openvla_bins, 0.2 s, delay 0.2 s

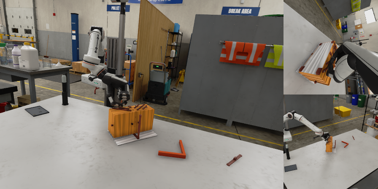R -117 69 904, 20 96 -20, 85 -7 52, 0, tips 25 55 155, 26 76 157, 9 62 100, -14 58 90, -30 57 81. Base. Camera 503, 10 -95 -30

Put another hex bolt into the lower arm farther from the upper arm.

128 127 127 118 129 122 0 128 128 128 128 128 128 128 128 128 128 128 128 128 128 128 128 128 128
